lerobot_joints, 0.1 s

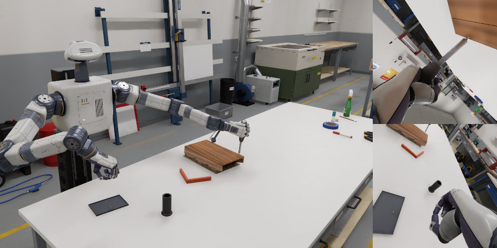R joints 60 50 -46 94 87 -77 -26, 580 -229 182, 1 -1 -100, 50 87 0, 0, tips 18 41 106, 19 53 107, 6 43 70, -10 41 62, -21 40 56. L joints 55 56 -55 71 -5 -61 -13, 669 646 192, 4 99 -12, -97 7 23, 0, tips 35 -64 103, 20 -39 66, 5 -37 66, -9 -32 64, -21 -30 63. Torso joints 634. Base. Camera 1545 -863 815, -63 71 -33, 74 67 3
{"right_j1.pos": 59.8, "right_j2.pos": 49.8, "right_j3.pos": -45.5, "right_j4.pos": 93.9, "right_j5.pos": 87.0, "right_j6.pos": -77.2, "right_j7.pos": -25.8, "right_grip.pos": 0, "right_thumb_x.pos": 17.5, "right_thumb_y.pos": 41.1, "right_thumb_z.pos": 105.7, "right_index_x.pos": 19.0, "right_index_y.pos": 53.3, "right_index_z.pos": 107.2, "right_middle_x.pos": 6.5, "right_middle_y.pos": 43.4, "right_middle_z.pos": 69.7, "right_ring_x.pos": -9.9, "right_ring_y.pos": 40.8, "right_ring_z.pos": 62.2, "right_little_x.pos": -21.2, "right_little_y.pos": 39.7, "right_little_z.pos": 55.9, "left_j1.pos": 55.4, "left_j2.pos": 56.0, "left_j3.pos": -55.3, "left_j4.pos": 71.5, "left_j5.pos": -4.6, "left_j6.pos": -61.0, "left_j7.pos": -12.7, "left_grip.pos": 0, "left_thumb_x.pos": 34.5, "left_thumb_y.pos": -64.4, "left_thumb_z.pos": 102.6, "left_index_x.pos": 20.2, "left_index_y.pos": -39.3, "left_index_z.pos": 65.7, "left_middle_x.pos": 5.5, "left_middle_y.pos": -37.4, "left_middle_z.pos": 66.2, "left_ring_x.pos": -9.0, "left_ring_y.pos": -31.5, "left_ring_z.pos": 64.0, "left_little_x.pos": -21.5, "left_little_y.pos": -29.8, "left_little_z.pos": 62.7, "t1.pos": 633.6, "forward.pos": 0.0, "left.pos": 0.0, "turn_left.pos": 0.0}

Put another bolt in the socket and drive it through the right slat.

{"right_j1.pos": 59.9, "right_j2.pos": 49.9, "right_j3.pos": -45.4, "right_j4.pos": 94.0, "right_j5.pos": 87.1, "right_j6.pos": -77.3, "right_j7.pos": -25.7, "right_grip.pos": 0, "right_thumb_x.pos": 16.8, "right_thumb_y.pos": 40.8, "right_thumb_z.pos": 105.3, "right_index_x.pos": 19.3, "right_index_y.pos": 52.3, "right_index_z.pos": 106.1, "right_middle_x.pos": 6.4, "right_middle_y.pos": 43.6, "right_middle_z.pos": 69.9, "right_ring_x.pos": -9.9, "right_ring_y.pos": 40.8, "right_ring_z.pos": 62.3, "right_little_x.pos": -20.6, "right_little_y.pos": 39.7, "right_little_z.pos": 55.3, "left_j1.pos": 56.2, "left_j2.pos": 56.4, "left_j3.pos": -56.8, "left_j4.pos": 71.4, "left_j5.pos": -4.0, "left_j6.pos": -60.9, "left_j7.pos": -11.7, "left_grip.pos": 0, "left_thumb_x.pos": 34.4, "left_thumb_y.pos": -65.8, "left_thumb_z.pos": 102.2, "left_index_x.pos": 21.1, "left_index_y.pos": -45.2, "left_index_z.pos": 58.6, "left_middle_x.pos": 4.6, "left_middle_y.pos": -45.4, "left_middle_z.pos": 60.3, "left_ring_x.pos": -10.5, "left_ring_y.pos": -41.8, "left_ring_z.pos": 55.7, "left_little_x.pos": -21.7, "left_little_y.pos": -40.7, "left_little_z.pos": 47.6, "t1.pos": 632.6, "forward.pos": 0.0, "left.pos": -0.2, "turn_left.pos": 0.0}
